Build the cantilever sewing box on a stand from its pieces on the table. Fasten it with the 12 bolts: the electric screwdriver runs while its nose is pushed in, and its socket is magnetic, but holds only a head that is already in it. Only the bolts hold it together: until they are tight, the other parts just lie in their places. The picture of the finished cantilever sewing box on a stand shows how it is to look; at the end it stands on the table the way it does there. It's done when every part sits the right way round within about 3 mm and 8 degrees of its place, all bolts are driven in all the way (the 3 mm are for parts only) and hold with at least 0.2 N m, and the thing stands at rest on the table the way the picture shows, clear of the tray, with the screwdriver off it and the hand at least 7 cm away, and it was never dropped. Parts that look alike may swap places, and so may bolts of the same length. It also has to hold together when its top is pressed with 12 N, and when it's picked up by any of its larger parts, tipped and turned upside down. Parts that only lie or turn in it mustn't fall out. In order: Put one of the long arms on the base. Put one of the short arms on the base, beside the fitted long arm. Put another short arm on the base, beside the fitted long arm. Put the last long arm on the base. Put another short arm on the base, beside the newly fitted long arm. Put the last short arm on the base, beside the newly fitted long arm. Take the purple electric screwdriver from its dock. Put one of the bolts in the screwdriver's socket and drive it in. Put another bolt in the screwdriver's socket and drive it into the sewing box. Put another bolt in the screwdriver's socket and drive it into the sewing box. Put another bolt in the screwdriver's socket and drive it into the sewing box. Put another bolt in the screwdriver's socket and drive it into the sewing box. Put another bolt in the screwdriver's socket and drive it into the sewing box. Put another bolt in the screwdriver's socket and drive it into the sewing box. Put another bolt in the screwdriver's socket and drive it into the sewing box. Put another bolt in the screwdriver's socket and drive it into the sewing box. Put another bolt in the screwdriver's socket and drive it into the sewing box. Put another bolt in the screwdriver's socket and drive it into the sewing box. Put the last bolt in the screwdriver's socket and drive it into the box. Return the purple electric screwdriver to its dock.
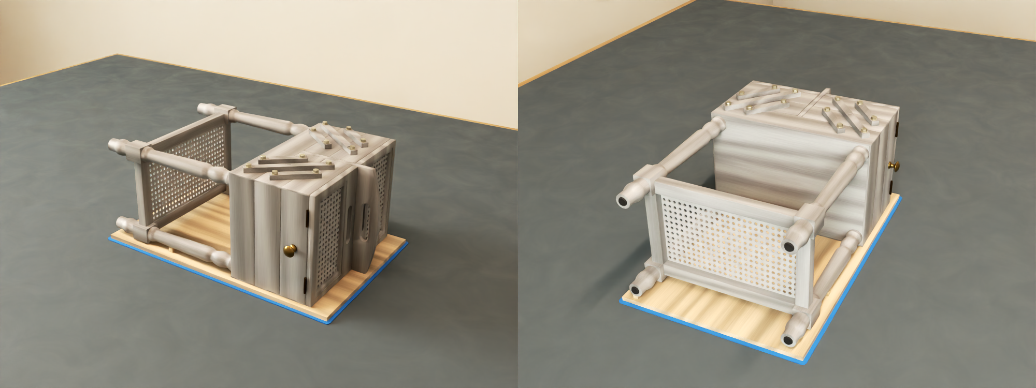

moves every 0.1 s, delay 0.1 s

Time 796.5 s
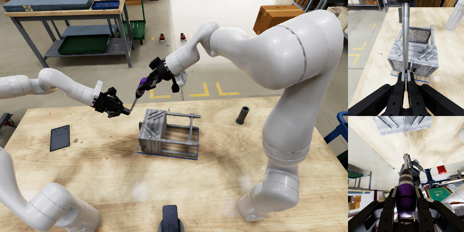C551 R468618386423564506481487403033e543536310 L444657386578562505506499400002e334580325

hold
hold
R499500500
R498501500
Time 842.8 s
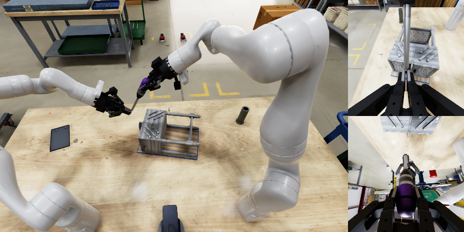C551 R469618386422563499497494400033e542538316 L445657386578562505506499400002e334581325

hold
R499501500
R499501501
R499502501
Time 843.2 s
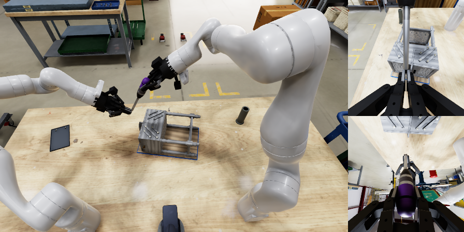C551 R469618386422563499497494400033e543537316 L446656386578562505506500400002e334581325

R499502500
R498502500500500500500
hold
hold
hold
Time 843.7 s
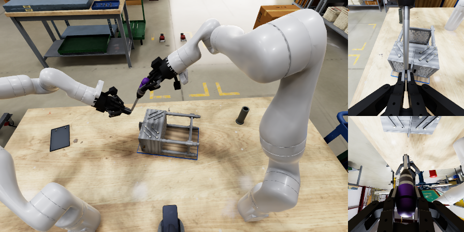C551 R469619387422563499497494400033e542538316 L445657386578562505506500400002e333581325

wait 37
L501499500500500499514
L501499500500500500506
hold
hold
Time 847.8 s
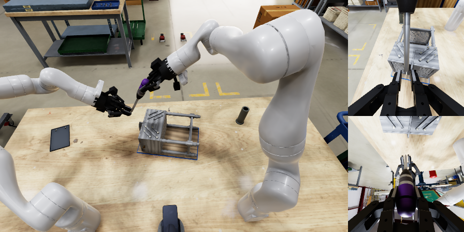C551 R469620386423563498497494400033e542538316 L445656386578562505506500400020e334581325

hold
L498499500
L495497500
L491494500499499500500
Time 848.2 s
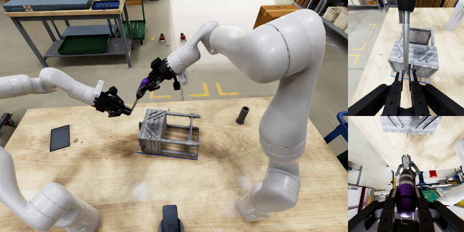C551 R469619387422563499497494400033e542538316 L445656386578562505506500400012e334581325

L486491500498498500500
R501498500 L482492500494495501500
R502496500 L478496499488491502500
R502495500500501496500 L474501500482486503500
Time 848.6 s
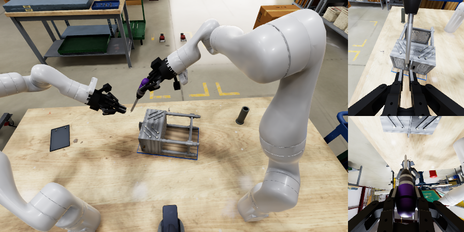C551 R469619387422563499497494400033e542538316 L438653386577563505512493401012e333579321

R501496500500502492500 L471505502478481504500
R499498499500503487500e488501486 L472507503476478504500
R498501500500505483500e475506483 L474509503476478505500
R496504499500506480500e467511483 L475510502476478505500
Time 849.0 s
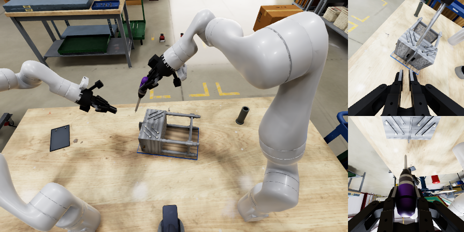C551 R469618387432573501492494400033e541538313 L426655386572569505540464416012e337570316

R495508500500506479500 L473510502476476505500
R494510500501506481500 L470512502476473506500e518483500
R495512499501504486500 L470511502476472506500
R497511499500503491500 L471509502477473506500
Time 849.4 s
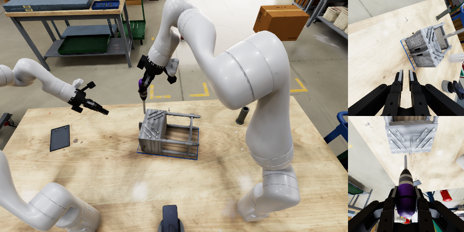C551 R467621386456589507483499402033e527543307 L415660387565576504568444453012e345562316

R500509500500501495500 L473509502478473506500
R499506500 L474510501479473506500
R499504500500500500500 L475510502481473505500
R500502500 L475510502482473505500
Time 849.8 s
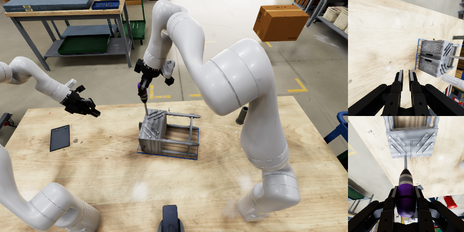C551 R467624386461592507481500402033e523545307 L403664387557582504582443504012e353556318

L475510502482473506500
L474509501483472506500
L473509501484472506500
L474510502485472505500
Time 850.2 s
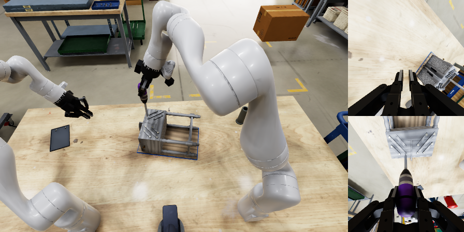C551 R467625386461592507481499402033e522545307 L392668388549587504574456550012e360553321

L476509504486473506500
L475510503486473506500
L477510501487472505500e509500509
L476510501487471506500
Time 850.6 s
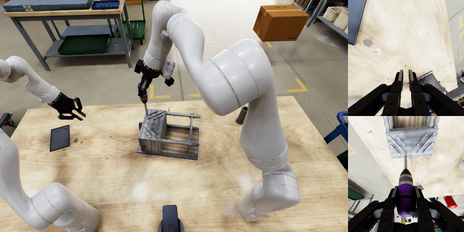C551 R467625386461592507481499402033e522545307 L382672389541591503549475584012e365552325

L476509502488471506500
L476509503489472506500
L476510503490472506500
L478510504490472505500
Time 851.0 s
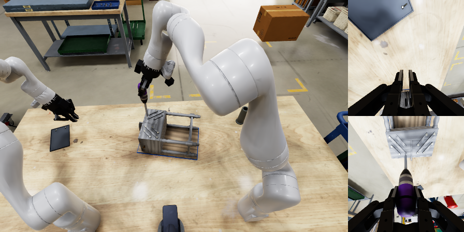C551 R467625386461592507481499402033e523545307 L372676390533595503510493599012e368552330

L476509503491471505500
L475509501491471506500
L474509501492470506500e506504510
L475510501493470506500
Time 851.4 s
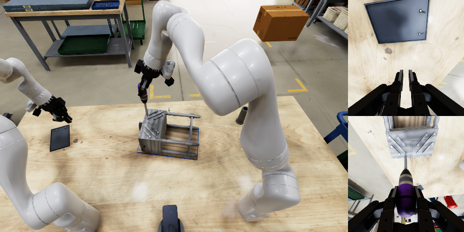C551 R467625386461592507481499402033e523545307 L362680391524597502468506594012e372554335

L475510501493470506500
L477508502494470506500
L475508501495469506500
L475508501496469506500
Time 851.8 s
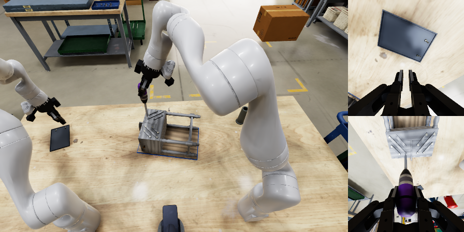C551 R467625386461592507481499402033e522545307 L351683392515599502429510570012e375556340

L476508502496469506500
L475507502497470506500
L477511503497471506500
L478514502498472506500
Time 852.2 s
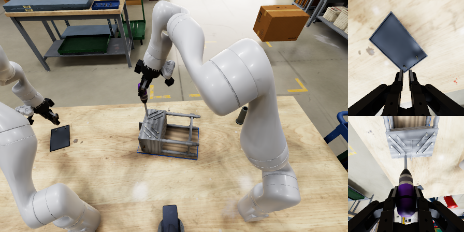C551 R467625386461592507481499402033e522545307 L340687393506600501405505530012e378559346

L484515502499479504500
L488514500499486503500
L495511501500493502500
L498507502
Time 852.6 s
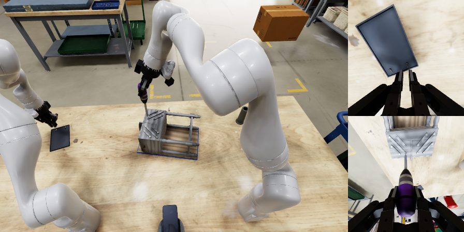C551 R467625386461592507481499402033e523545307 L334693394501600500400501503012e379564352

L498503500
L500502499500500500500
hold
hold
